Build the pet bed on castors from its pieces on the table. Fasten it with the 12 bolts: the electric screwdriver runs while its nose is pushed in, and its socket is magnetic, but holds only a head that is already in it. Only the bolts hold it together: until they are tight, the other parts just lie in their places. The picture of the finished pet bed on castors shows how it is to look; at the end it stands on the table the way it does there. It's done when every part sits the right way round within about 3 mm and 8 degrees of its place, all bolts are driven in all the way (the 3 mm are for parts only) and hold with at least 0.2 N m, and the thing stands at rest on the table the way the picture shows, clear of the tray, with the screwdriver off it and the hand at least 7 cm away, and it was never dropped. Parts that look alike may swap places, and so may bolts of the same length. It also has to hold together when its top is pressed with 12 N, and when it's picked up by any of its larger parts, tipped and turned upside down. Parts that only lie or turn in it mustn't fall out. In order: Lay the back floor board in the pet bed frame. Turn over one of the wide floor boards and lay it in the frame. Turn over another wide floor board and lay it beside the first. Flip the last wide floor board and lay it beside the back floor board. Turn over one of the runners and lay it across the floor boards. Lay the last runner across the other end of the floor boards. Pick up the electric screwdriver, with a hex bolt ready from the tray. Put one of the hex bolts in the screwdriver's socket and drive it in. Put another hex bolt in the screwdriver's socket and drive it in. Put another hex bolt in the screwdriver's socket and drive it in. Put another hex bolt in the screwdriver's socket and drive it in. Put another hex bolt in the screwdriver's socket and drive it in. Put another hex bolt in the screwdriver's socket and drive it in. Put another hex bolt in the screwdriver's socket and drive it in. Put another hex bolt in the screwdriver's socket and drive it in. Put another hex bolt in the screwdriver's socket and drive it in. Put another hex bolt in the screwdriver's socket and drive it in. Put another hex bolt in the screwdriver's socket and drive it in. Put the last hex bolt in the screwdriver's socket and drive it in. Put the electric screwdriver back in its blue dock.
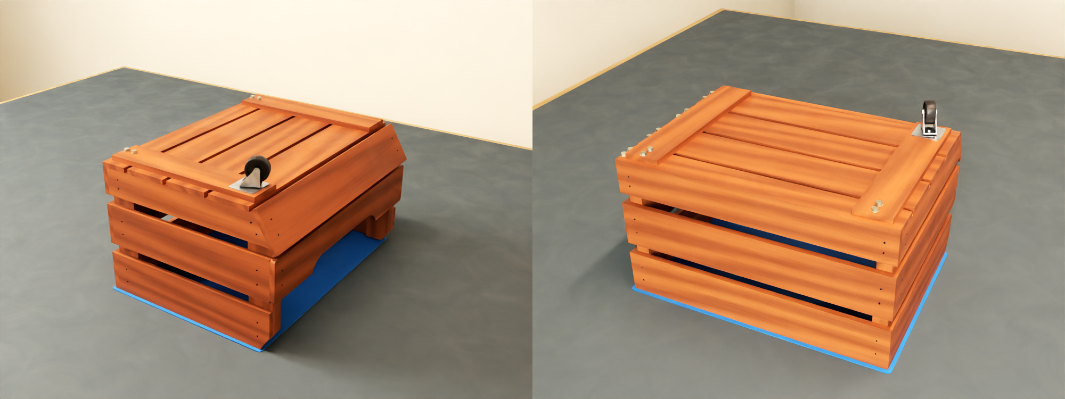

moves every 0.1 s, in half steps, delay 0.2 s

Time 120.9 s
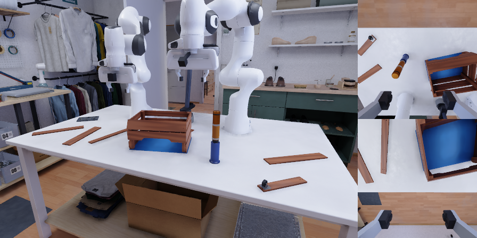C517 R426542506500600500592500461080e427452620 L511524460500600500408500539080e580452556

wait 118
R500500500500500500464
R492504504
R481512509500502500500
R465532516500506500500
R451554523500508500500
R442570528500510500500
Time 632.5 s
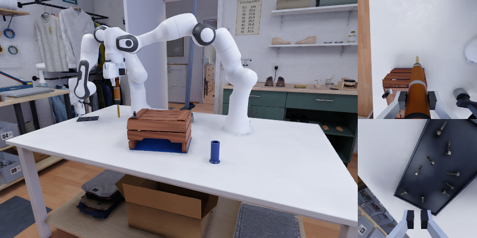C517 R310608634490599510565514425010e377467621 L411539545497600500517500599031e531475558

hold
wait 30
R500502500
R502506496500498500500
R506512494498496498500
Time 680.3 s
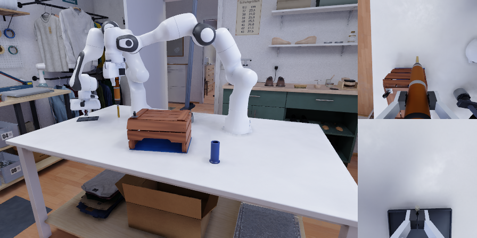C517 R332603616509594467404500474002e390459625 L411539545497600499517501599031e531475558

R559486414465462480500
R565486418467464480500
R571486422467464478500
R576486425468464476500
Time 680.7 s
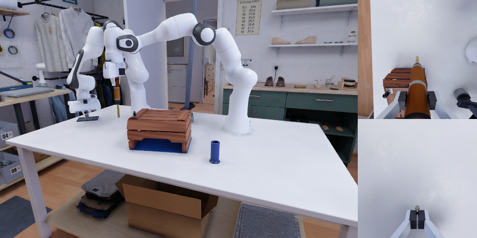C517 R343600597532580449415501447002e390459623 L411539545497600499517501599031e531475558

R578488427472466474500
R580490429474466473500
R580490429476468473500
R580490431478468473500
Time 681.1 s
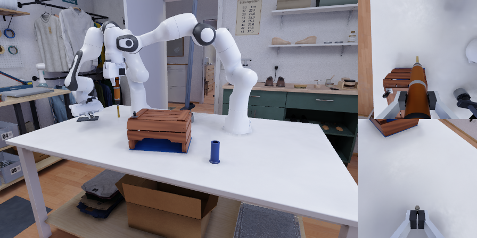C517 R359597581558561446431500427002e387461618 L411539545497600499517501599031e531475558

R582490431482470471500
R584490433484470471500
R582492437484472473500
R582494439486474473500
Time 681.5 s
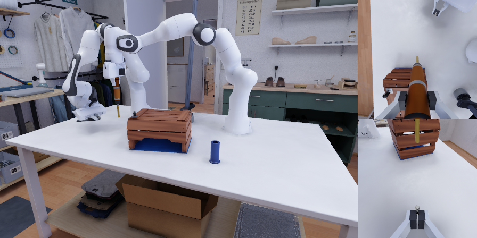C517 R376595566579541455450501413002e383466610 L411539545497600499517501599031e531475558

R583494441490476475500
R585492443493476476500
R585494449493482480500
R584496457495486484500
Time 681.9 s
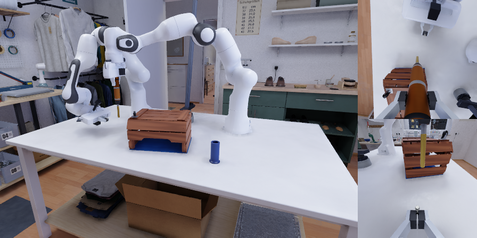C517 R394593553593522469468500405002e381472601 L411539545497600499517501599031e531475558

R566498470497492490500
R547500483
R524500493
hold
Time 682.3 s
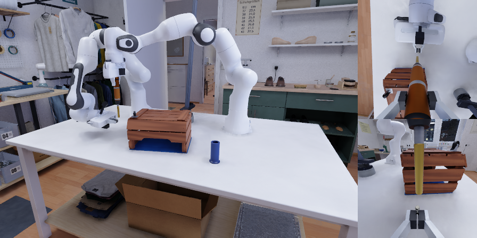C517 R409592545597512478478500402002e382475595 L411539545497600499517501599031e531475558

R500500500500500500500
hold
hold
hold
hold
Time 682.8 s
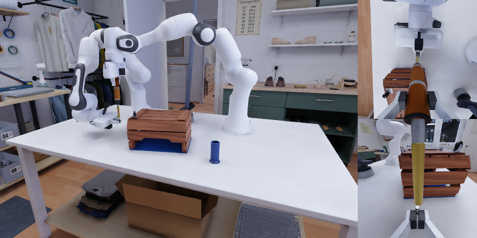C517 R411592545597512478478500403002e383475595 L411539545497600499517501599031e531475558

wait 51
L502502500
L502504502
L502506502
L500506502
L500508500
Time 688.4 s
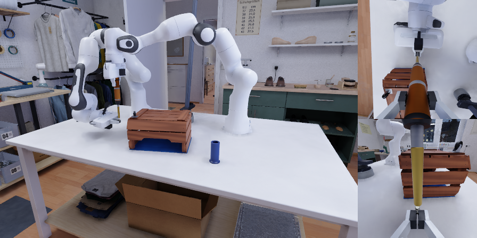C517 R411592545597512478478500403002e383475595 L411540545497600499517501599031e532475558

L500508500
L500508500
L502510500
R500498500500500496500 L502514498
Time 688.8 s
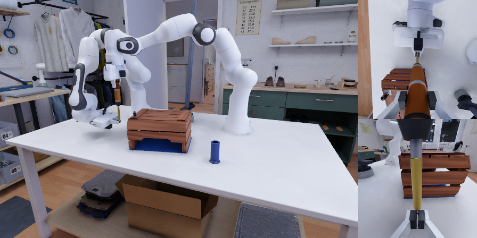C517 R411592545597512478478500403002e383475595 L411542545497600499517501599031e531475557

R502496500498500492500 L502516498
R502496500497500488500 L504516498
R502496500497500488500 L504512500
R500498500498500492500
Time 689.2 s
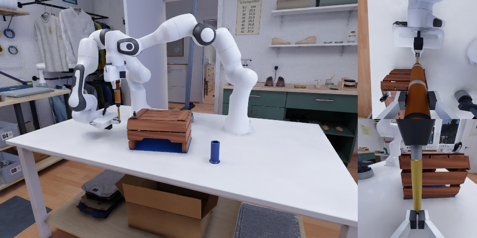C517 R412592545597507478478500403002e381477594 L412544545497600500517501599031e532474557

L502506500
L502506498
L502500498
L500500500
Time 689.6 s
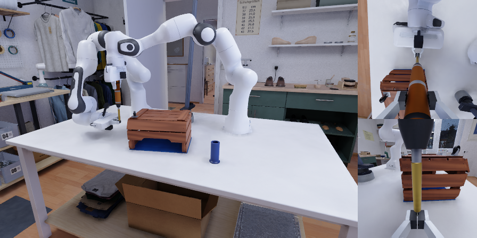C517 R412592545597504478478500403002e380478594 L412543545496600500517501599031e532474557

L498500502
L498500502
hold
hold
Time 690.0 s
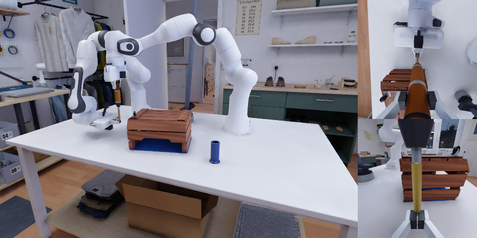C517 R412592545597504478478500403002e380478594 L411543546497600499517501599031e531475557

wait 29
R500500500500500500516
hold
hold
hold
hold
hold
hold
L500498498
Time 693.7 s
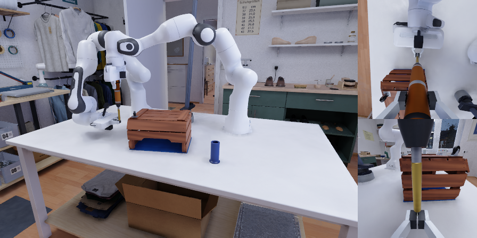C517 R412592545597504478477500403012e380478594 L412543546497600500517501599031e531475557

L500494500
L500484500
R498500500 L502472498
R488498503 L504458498
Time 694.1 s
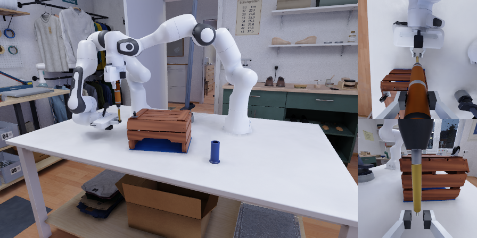C517 R412592545597504478478500403018e380478594 L412543545497600499517501599031e531475557

R477498509 L512448495
R468498526500500502500 L532436492
R465498544502502504496 L555430485
R462500568502504506500 L573432480
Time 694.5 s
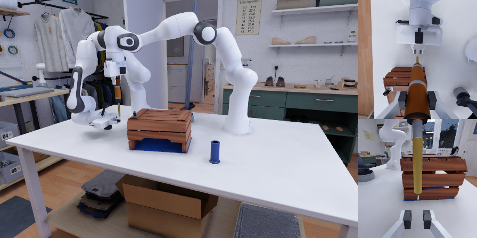C517 R408592546597504478478500403018e378478595 L414534545497600499517501599031e535471558

R463504586503504510496 L583440477
R462506596503506514500 L589450479
R460508595505506516500 L593454476
R449508591505508518500 L595460474
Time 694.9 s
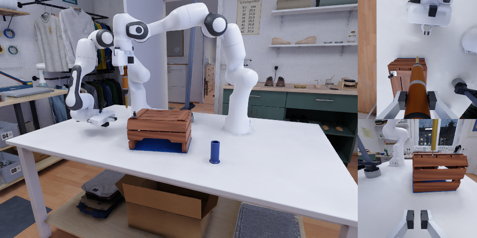C517 R400592562596510475474500403010e378473603 L429521541497600499517501599031e552460559

R441508584507508520500 L596462472
R428510574507510522500 L596466472
R422510565509510523503 L596468472
R411510555512512527500 L598474472
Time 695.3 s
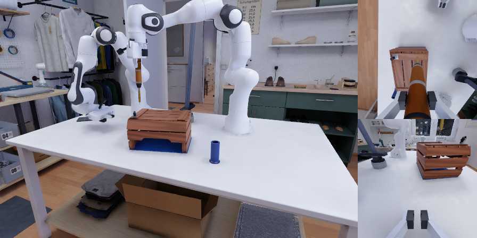C517 R389594581592523469468500405010e379468612 L450513535497600499517501599031e571453563

R405510546512514529500 L598480472
R400512540514514529496 L598486470
R398512536516514531500 L598492468e579500515
R398512534518516533500 L598498464
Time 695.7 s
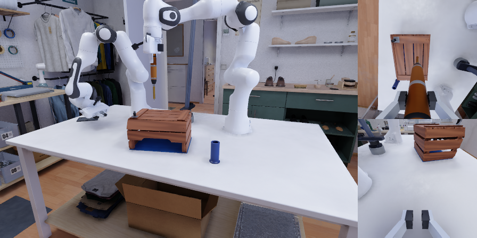C517 R370596592582543462458500409013e380466618 L470509530497600499517501599031e588450568

R398514536520518535500 L596508462
R402516544522520537500 L594518460
R407516554526522540500 L592526458
R416516569531526544500 L582534461
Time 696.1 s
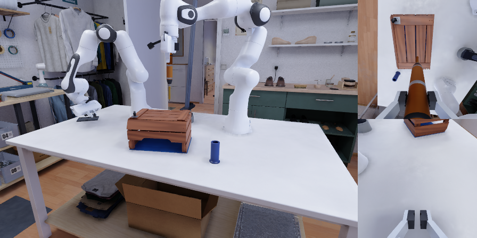C517 R349599600565565461447501415008e381464621 L491510522497600499517501599031e604452572

R429518580535526546500 L570538464
R445518589541528546500 L549536475
R460520595543528544500 L527528486
R470522596543526542500 L510514495
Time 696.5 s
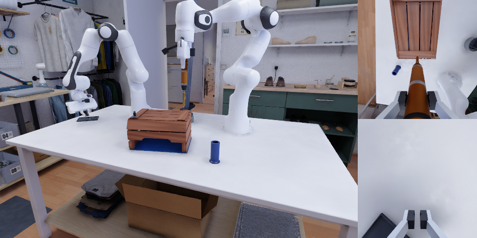C517 R332602616534589469432500426008e385461623 L508517514497600500517501599031e613455575

R479524591542524536500 L504504498
R490522569534518526500e481514487
R494520540523510517500
R497512516
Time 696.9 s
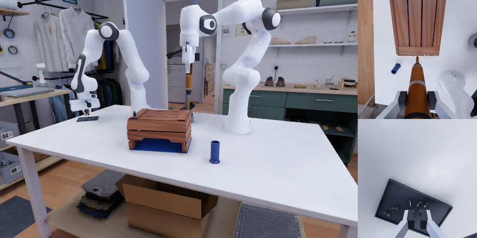C517 R327607635505600493420500441008e384462622 L510520513497600499517501599031e614455576

R500506504
hold
R500502500
hold
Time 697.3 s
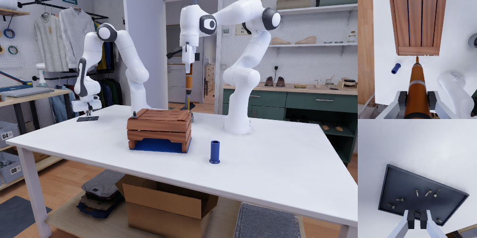C517 R326609639500600500418500443008e382463621 L510520513497600499517501599031e613455576

hold
R500500500500502500500
hold
hold
hold
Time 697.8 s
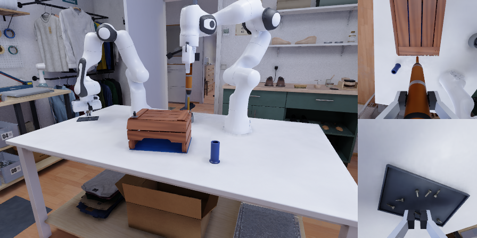C517 R326609639500600500418500443008e382464621 L510520513497600499517501599031e613455576

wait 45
R500506500 L500500500
R500516500500502500500 L500506500
R500522500 L500512498
R500520500500502500500 L500514498
R500516500 L500512500
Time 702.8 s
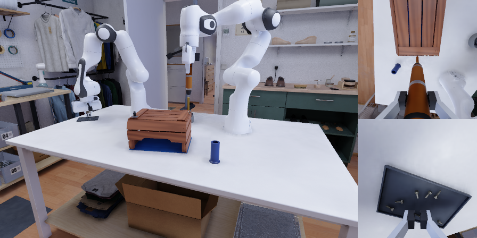C517 R326611639500600500417500444008e379465620 L510522513497600499517501599031e613455575

R500508502 L500510500
R502504500 L500506500
L502504500
R500502500 L500504500
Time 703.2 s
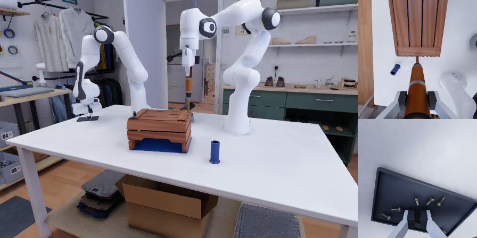C517 R326614639500600500417500445008e377467620 L510524513497600499517501599031e613454575

R500504502 L500504500
R500504500
R502500496 L500502500
R504500492
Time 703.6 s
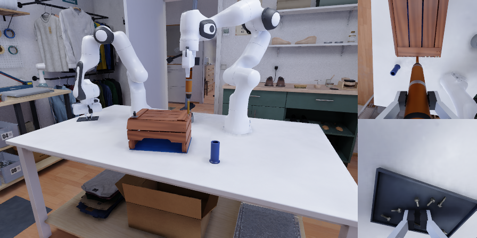C517 R327615639500600500417500445008e376467620 L510526513497600499517501599031e613454575

R506500492
R506500492
R506500492
R506500492
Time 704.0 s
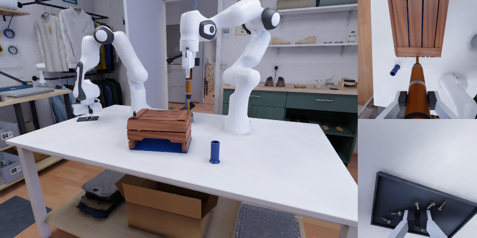C517 R327615638500600500417500445008e377467620 L510526513497600499517501599031e612454575

R504500494
R502500496
hold
hold
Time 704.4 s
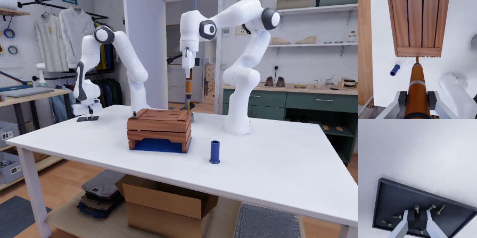C517 R328614636500600500417500445008e377467619 L510526513497600499517501599031e612454575

R500500500500500500497
hold
hold
hold
R500500500500500500497
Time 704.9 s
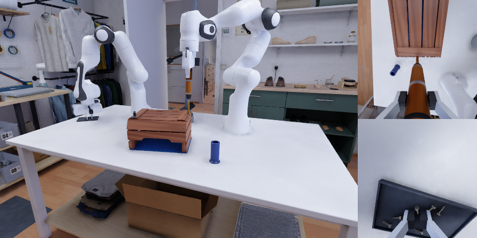C517 R328615636500600500417500445003e377467619 L510526513497600499517501599031e612454575

hold
hold
R500500500500500500505
hold
